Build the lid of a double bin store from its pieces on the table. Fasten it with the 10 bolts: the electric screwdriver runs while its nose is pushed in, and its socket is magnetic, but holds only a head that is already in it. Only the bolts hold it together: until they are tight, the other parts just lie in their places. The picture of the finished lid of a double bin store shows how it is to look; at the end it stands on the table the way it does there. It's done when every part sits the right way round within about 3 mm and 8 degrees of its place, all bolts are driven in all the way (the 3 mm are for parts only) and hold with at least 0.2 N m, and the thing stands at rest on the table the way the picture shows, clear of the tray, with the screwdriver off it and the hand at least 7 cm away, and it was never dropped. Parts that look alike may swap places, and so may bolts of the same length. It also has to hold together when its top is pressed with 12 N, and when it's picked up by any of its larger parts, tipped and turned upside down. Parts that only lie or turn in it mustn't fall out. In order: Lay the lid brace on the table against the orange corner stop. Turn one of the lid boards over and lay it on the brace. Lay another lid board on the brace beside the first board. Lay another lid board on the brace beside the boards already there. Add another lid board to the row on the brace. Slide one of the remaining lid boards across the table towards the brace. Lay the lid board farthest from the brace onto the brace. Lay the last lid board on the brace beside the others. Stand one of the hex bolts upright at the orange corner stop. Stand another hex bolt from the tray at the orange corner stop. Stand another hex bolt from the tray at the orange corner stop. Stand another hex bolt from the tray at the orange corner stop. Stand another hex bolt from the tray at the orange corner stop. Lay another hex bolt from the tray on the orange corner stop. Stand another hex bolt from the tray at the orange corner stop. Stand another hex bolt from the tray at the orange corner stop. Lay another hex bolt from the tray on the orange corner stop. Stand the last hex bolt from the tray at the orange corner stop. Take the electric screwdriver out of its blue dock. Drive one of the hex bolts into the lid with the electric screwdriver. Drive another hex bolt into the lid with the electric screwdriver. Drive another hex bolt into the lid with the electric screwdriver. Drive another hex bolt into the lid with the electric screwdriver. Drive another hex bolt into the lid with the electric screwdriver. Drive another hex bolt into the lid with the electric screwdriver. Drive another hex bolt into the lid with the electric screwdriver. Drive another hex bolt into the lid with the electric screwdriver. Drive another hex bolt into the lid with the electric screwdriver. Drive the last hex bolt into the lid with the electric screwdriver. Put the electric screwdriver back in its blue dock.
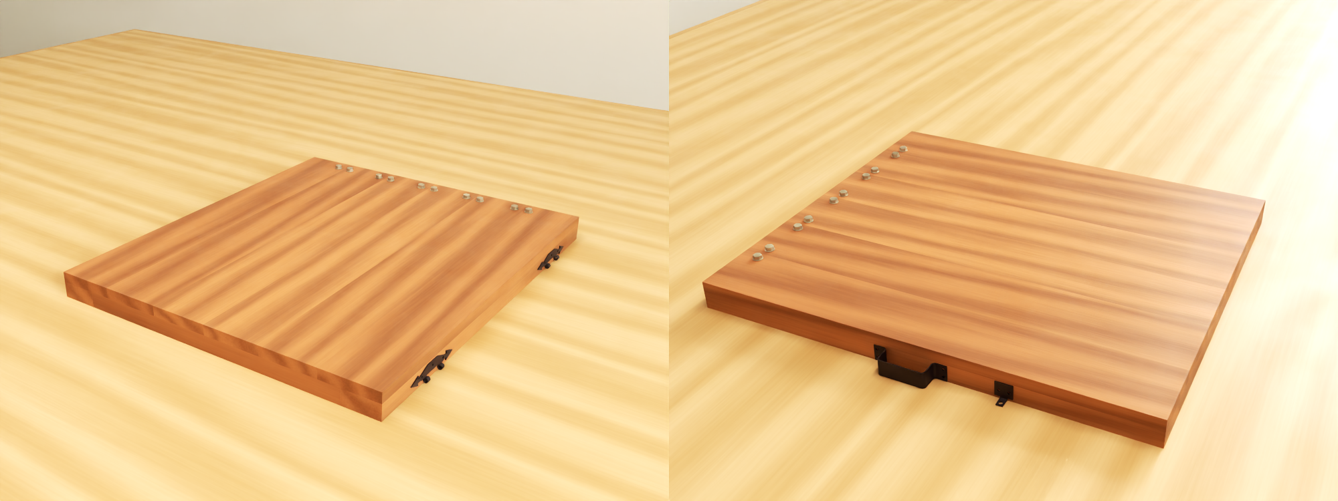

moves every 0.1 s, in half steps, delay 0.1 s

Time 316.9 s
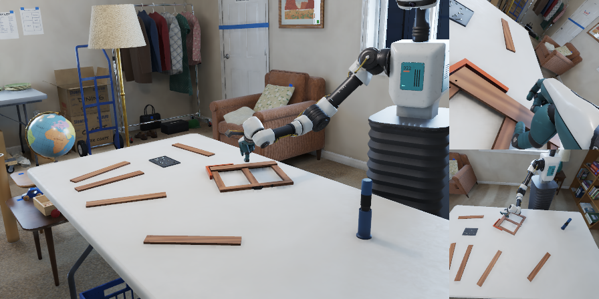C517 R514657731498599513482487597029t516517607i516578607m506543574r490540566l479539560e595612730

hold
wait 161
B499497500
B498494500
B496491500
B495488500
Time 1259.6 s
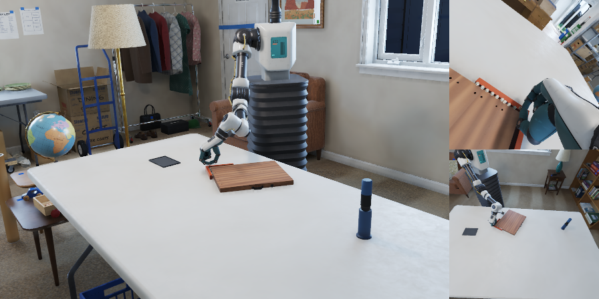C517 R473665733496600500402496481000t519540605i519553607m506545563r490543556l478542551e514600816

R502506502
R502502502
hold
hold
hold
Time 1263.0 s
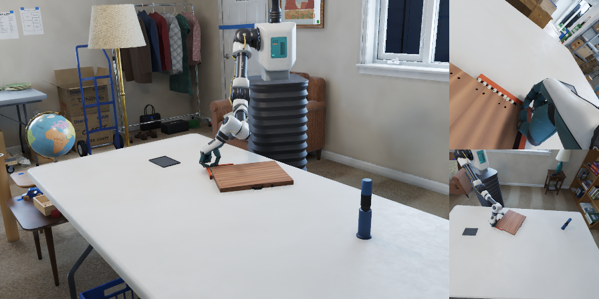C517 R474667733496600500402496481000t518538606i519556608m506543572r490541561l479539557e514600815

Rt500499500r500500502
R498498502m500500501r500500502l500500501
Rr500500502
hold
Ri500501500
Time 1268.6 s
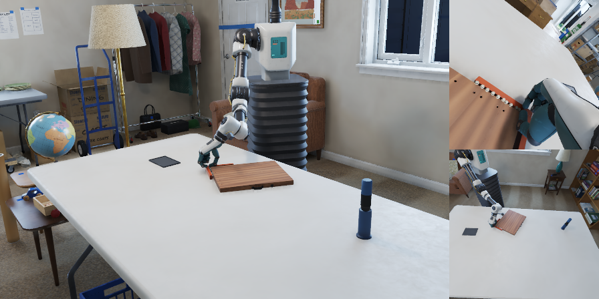C517 R472667733496600500402496481000t518538606i518556608m506543573r490541565l478539559e514599815

hold
hold
Rt500500501
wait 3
Rt499500500
hold
hold
Ri500501500
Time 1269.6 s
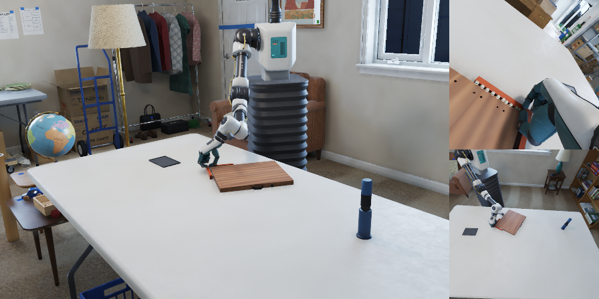C517 R472667733496600500402496481000t517538606i518556608m506543573r490541565l479539559e514599815

hold
hold
hold
hold
Rt500499500
hold
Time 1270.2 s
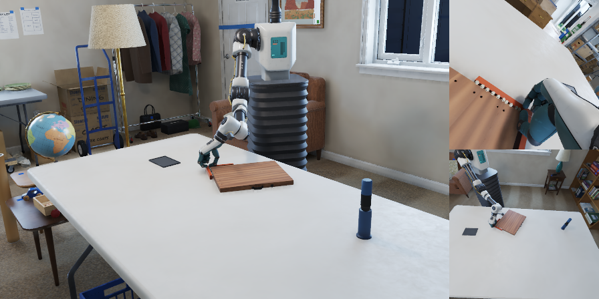C517 R472667733496600500402496481000t517538606i519557608m506543573r490541565l479539559e514599815

Ri499500500
hold
hold
hold
Ri500500501
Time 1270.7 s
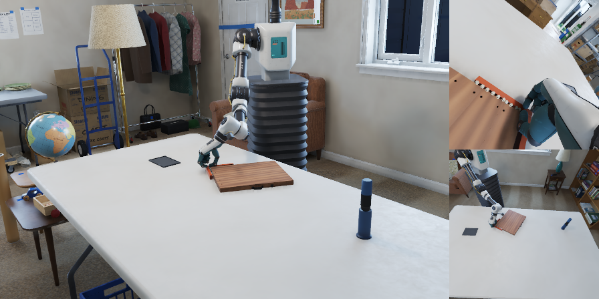C517 R472667733496600500402496481000t517537606i519557607m506543573r490541565l478539559e514599815

R502496502t501498501i499502501
R502494502t501497501
R502490502t500498501
R502486502
R500480502t499500500
R500476502i500500499r500499501
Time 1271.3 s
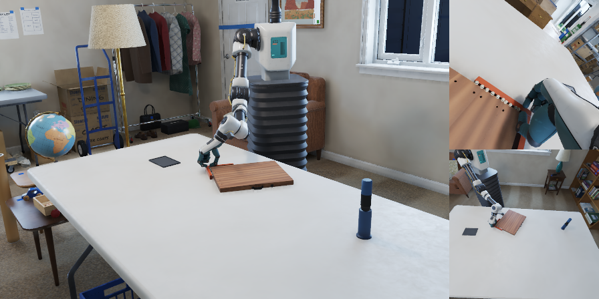C517 R472666733496600500402496481001t518535607i518559608m506543574r490541565l479539559e513600816

R500474502l500500501
R502474502m500500501
R502476502t500502499i500498500
R502480502i500498499m500501500l501500499
R500484502t501504497i501496498m500500497r500500497l501500497
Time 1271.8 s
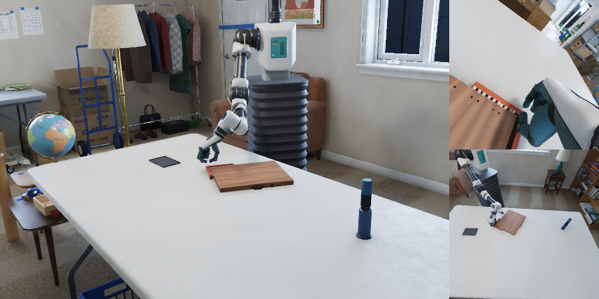C517 R472660733496600500402496481000t517536606i518558608m506543574r490540566l478539560e513601817

Rt501504498i501496498
Rm500500497r500500497l501500497
R502496502m500500497r500500497l501500497
Rt499498502i499503502m500500502r500500502l500500502
Rm500500502r500501504l500500502
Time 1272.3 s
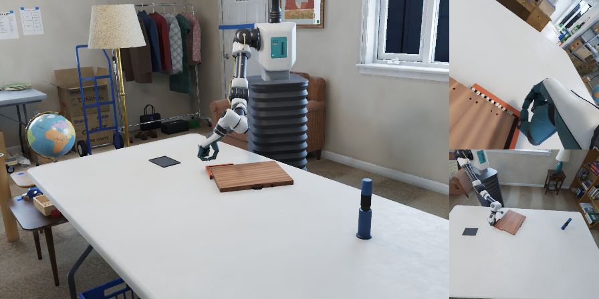C517 R472659733496600500402496481000t518540605i519554606m506543570r490540562l479539556e513601817

Rr500501504l500499503
Rt500499501m500500502l500500502
hold
hold
B503502501
B508505502
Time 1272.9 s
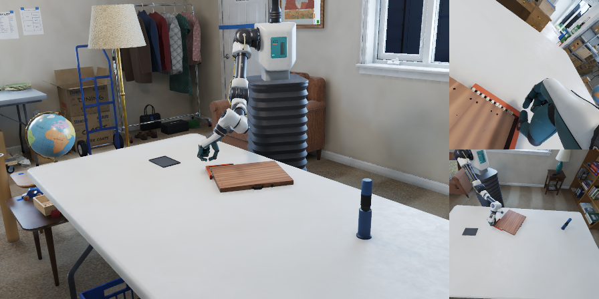C517 R473659733496600500402496481000t517538607i518557608m507543574r490541566l479539559e513601817

B515509503
B521513505
B527517507
B532521508
B537524508
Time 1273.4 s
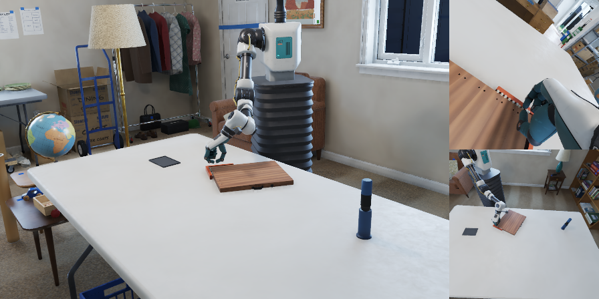C517 R484659720496600499402496479000t517538607i518557608m507543574r490541566l479539559e523601805

B541526509
B544528511
B547530512
B548531511
B549531511
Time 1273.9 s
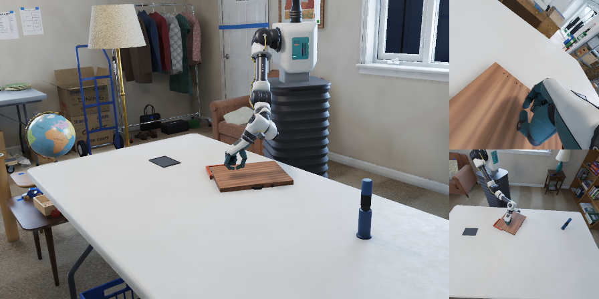C517 R508659695496600499403496475000t517538607i518557608m507543574r490541566l479539559e543601781

B549531512
B548531512
B546530511
B543528510
B540525510
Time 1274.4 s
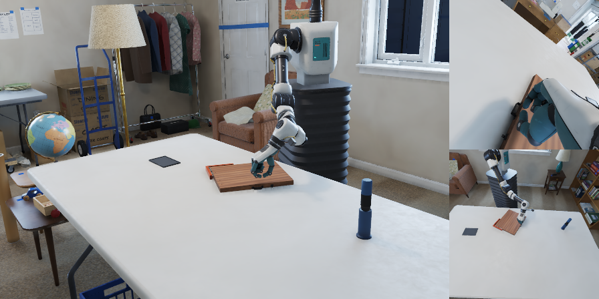C517 R534659669496600499404496471000t517538607i518557608m507543574r490541566l479539559e566601757

B535522509
B531519507
B525516506
B520513505
B513508503
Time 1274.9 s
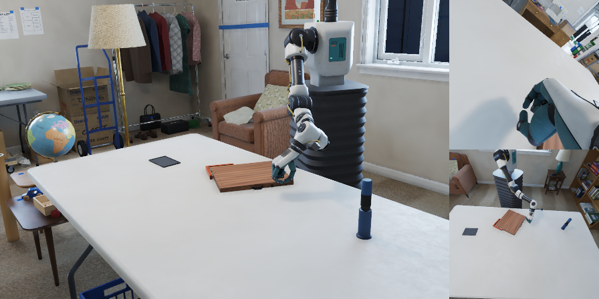C517 R551659654496600499405496469000t517538607i518557608m507543574r490541566l479539559e580601743

B507504501
B503502501
B506503501
B512505502
R508496497500500500500 B518508504
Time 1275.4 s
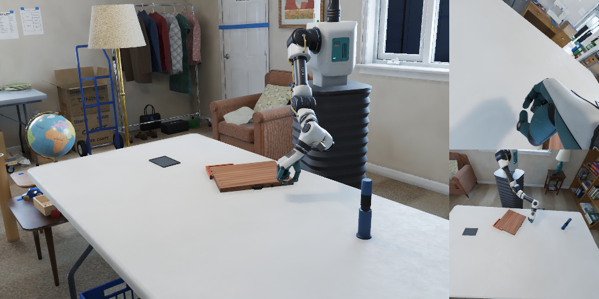C517 R554659651497600499405496468000t517538607i518557608m507543574r490541566l479539559e584601739

R508498495 B523511505
B529513506
B534515508
B537517509
B541519509
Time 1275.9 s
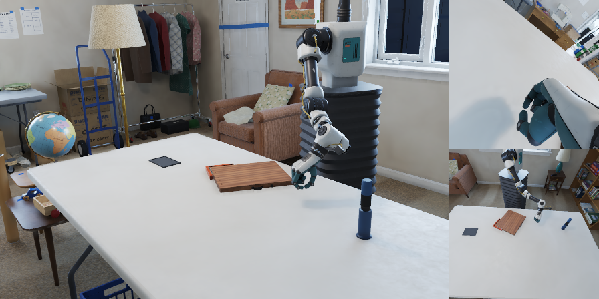C517 R569659635497600499406496466000t517538607i518557608m507543574r490541566l479539559e596601724

B544520509
B547521510
B548522511
B550523511
B550523511
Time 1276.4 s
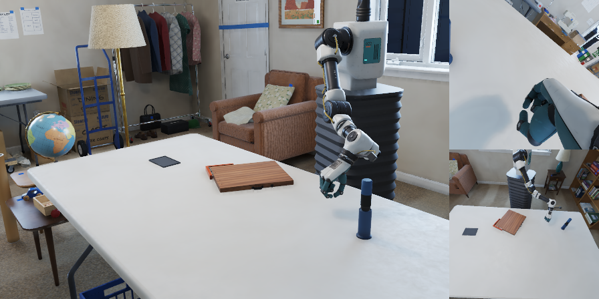C517 R593659611497600499407496462000t517538607i518557608m507543574r490541566l479539559e616601702

B549522511
B547521511
B546521510
B542519509
B538517508
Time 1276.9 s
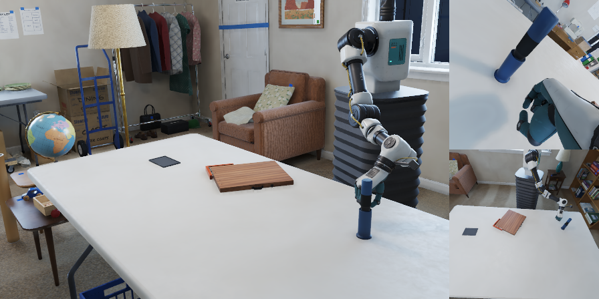C517 R617659589496600499409496459000t517538607i518557608m507543574r490541566l479539559e636601680

B535516508
B530514507
B525511506
B520509504
B514506503
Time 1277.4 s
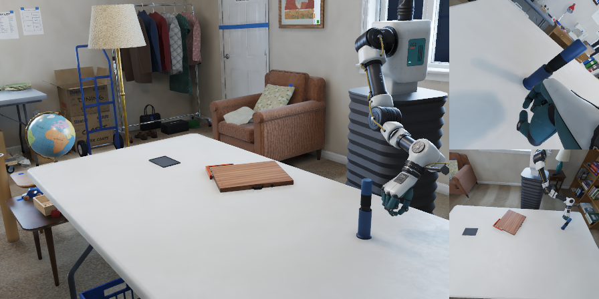C517 R632659575497600499410496457000t517538607i518557608m507543574r490541566l479539559e650601667

B507503501
hold
hold
hold
hold
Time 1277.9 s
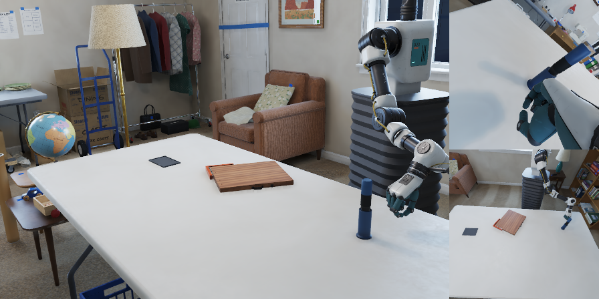C517 R634659574497600499410496457000t517538607i518557608m507543574r490541566l479539559e651601666

hold
hold
hold
hold
hold
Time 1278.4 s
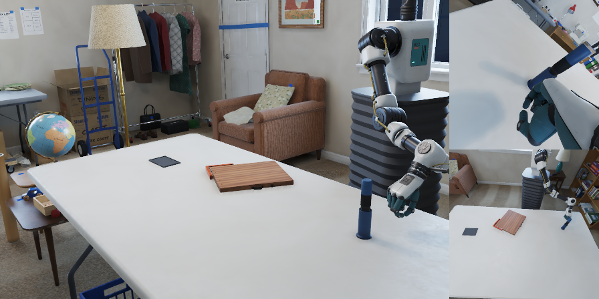C517 R634659574497600499410496457000t517538607i518557608m507543574r490541566l479539559e651601666

hold
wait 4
R500494502
R496486502506494504500
R490478501513488507500
R488474497523478511500
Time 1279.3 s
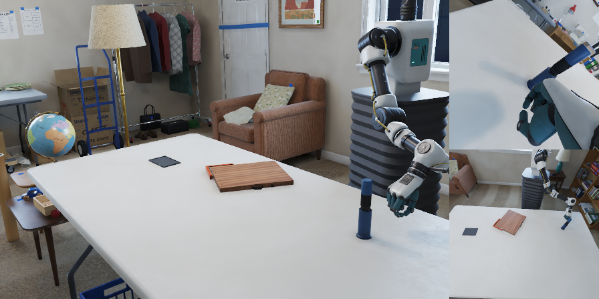C517 R633658574495600501411496454000t517538607i518557608m507543574r490541566l479539559e651600665

R486474495529472514500
R486470493536464522500
R486470495538460528500
R488470495540458531500
R490470497538458534500
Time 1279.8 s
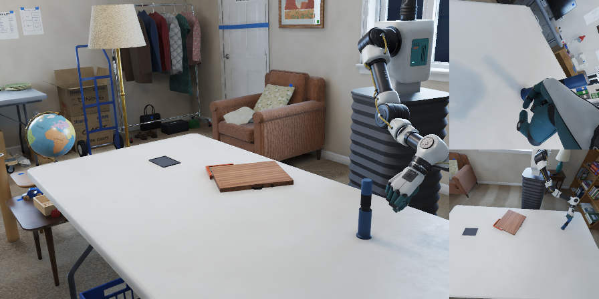C517 R628652573474593525428498430000t517538607i518557608m507543574r490541566l479539559e653594657

R490470497534456536500
R490472501531456538500
R488474501529456542500
R490476503527458544500
R490476503523456545500
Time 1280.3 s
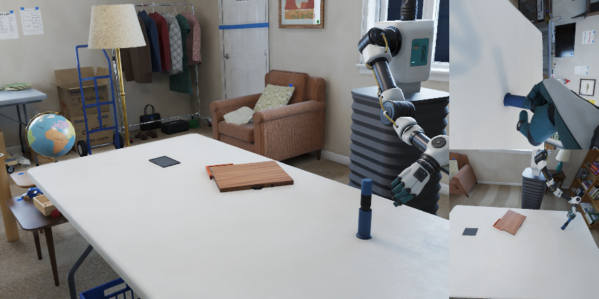C517 R624644572435569532458503409000t517538607i518557608m507543574r490541566l479539559e656594657

R490476503519456545500
R488478505515460545500
R488480505511464543500
R488482507507466540500
R488482507504470536500
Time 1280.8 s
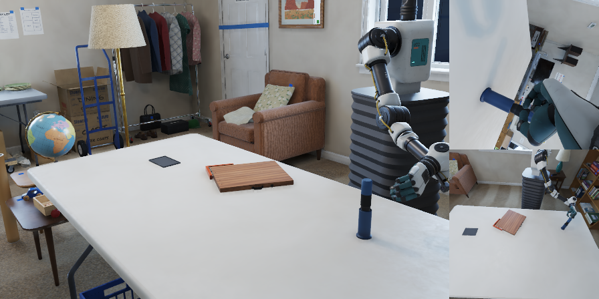C517 R620638571407535511490507401000t517538607i518557608m507543574r490541566l479539559e652602667

R490484507504474530500
R492486505502476526500
R492488505499480522500
R492488505499484518500
R494488502499490512500
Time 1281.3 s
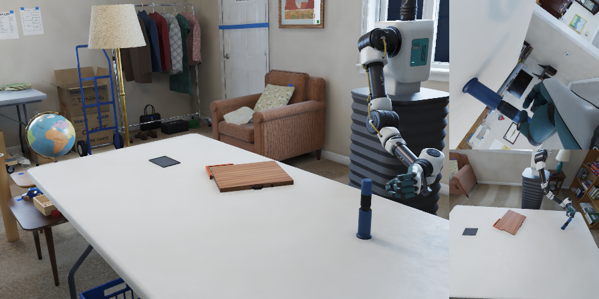C517 R618635571401512491510509401000t517538607i518557608m507543574r490541566l479539559e646606675

R496488500499494508500
R498492502
hold
R500496502
hold
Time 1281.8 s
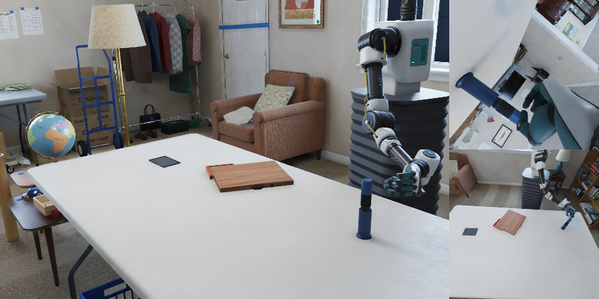C517 R617633571401507488513509401000t517538607i518557608m507543574r490541566l479539559e645607676

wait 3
Ri500500501
Rt500496504i499503505m499500504r500499501
Rt500486513i498519516m499504521r500498514l501498505
Rt501465518i500536517m497525543r498510539l501500526
Rt497461513i502541510m497548545r496541553l497524546
Rt498466504i504529501m499558530r496567540l492559540
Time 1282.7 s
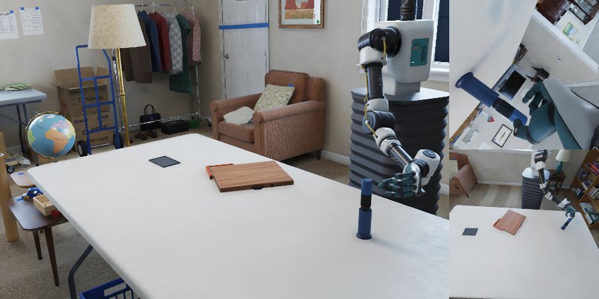C517 R617633571401507488513509401055t518508625i517591626m503564615r488548604l480539586e645607675

Rt498484499i504514498r499557517l492561519
Rt499491498i502505499m501518501r501526503l496543497
Rm500507499r501510498l501512496
Rl500507496
Rt500498500
